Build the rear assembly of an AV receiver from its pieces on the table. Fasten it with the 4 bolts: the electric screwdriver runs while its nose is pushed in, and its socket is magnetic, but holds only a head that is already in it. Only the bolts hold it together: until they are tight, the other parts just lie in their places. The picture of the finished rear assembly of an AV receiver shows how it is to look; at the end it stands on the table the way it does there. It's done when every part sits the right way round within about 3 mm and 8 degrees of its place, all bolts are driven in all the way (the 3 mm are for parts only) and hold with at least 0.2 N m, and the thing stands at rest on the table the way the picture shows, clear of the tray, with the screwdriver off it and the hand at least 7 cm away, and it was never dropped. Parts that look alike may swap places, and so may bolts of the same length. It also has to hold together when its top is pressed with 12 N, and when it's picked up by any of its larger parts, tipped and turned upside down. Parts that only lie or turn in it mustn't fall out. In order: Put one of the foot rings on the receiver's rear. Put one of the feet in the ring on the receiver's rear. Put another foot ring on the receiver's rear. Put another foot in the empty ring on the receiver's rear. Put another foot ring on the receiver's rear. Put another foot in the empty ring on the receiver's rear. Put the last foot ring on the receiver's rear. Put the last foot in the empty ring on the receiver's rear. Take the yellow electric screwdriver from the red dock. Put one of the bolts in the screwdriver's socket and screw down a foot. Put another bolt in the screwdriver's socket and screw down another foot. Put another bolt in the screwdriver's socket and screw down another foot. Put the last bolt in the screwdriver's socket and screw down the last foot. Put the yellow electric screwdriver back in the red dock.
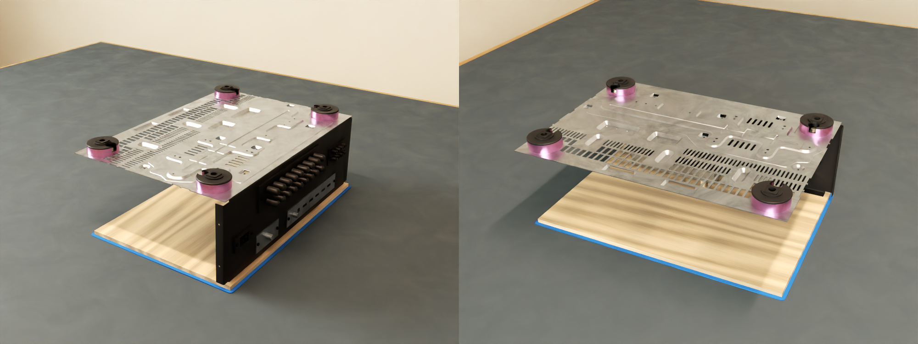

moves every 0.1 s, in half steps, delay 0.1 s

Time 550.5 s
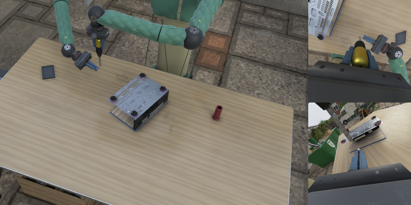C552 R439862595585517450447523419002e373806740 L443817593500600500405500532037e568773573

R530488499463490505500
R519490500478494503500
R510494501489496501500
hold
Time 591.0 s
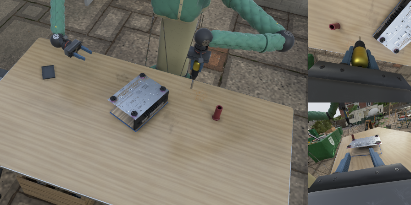C552 R426841601587508452452500413056e372798749 L579812550500600499405500532037e695783587

L593510467
L593516467
L590522469
L590534471
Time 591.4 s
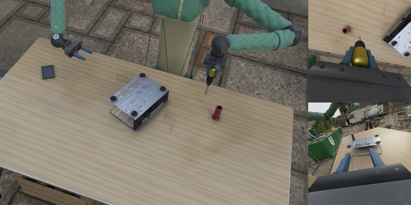C552 R426841601587508452452501413056e372798749 L599816543500600499405500532037e709781598

L587540474
L582542476
L568540480
L537534489e510502509
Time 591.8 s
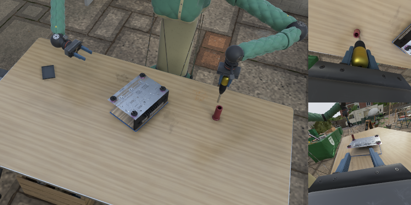C552 R426841601587508452452500413056e372798749 L617825537500600499405500532037e719782609

L514524496
L502508501
hold
hold
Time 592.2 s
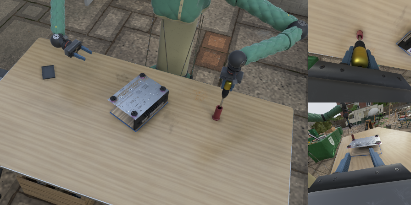C552 R426841601587508452452501413056e372799749 L620830536500600499405500532037e722782612

hold
hold
hold
hold
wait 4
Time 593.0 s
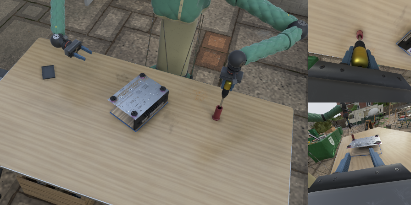C552 R426841601587508452452501413056e372799749 L620830536500600499405500532037e722782612

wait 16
L501498503
L501514503
L501532503
L499552504
L499564504
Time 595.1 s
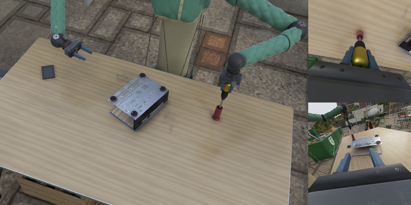C552 R426841601587508452452501413056e372799749 L620836536500600499405500532037e722783612

L501570504
L503568503
L503552503
L501536504
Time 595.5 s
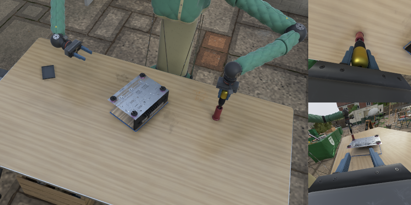C552 R426841601587508452452501413056e372799749 L620851536500600499405500532037e721787612

L501522503
L501514503
hold
L501498503
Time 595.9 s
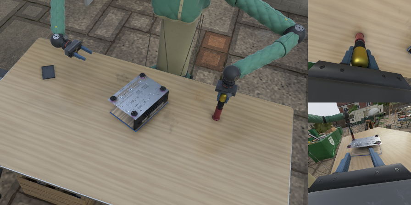C552 R426841601587508452452501413056e372799749 L620857536500600498405501532037e721789612

hold
hold
hold
L501498504502500501533
hold
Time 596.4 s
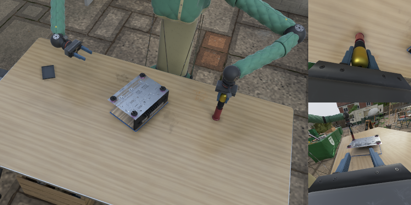C552 R426841601587508452452501413056e372799749 L620857536500600499405501532037e721789612

hold
hold
L502494501
L502480501
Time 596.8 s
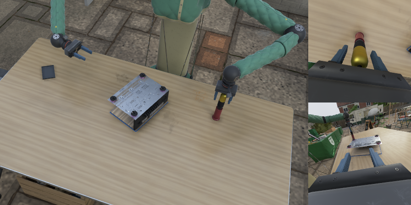C552 R426841601587508452452501413056e372799749 L619857537500600499405500532070e721789612

L502460501
L502438501
L504422501e497478491
L503416503
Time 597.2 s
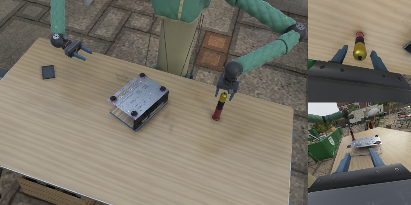C552 R426841601587508452452501413056e372799749 L620847536500600499405500532070e722787612

L503418503
L503434503
L503458503
L502476501
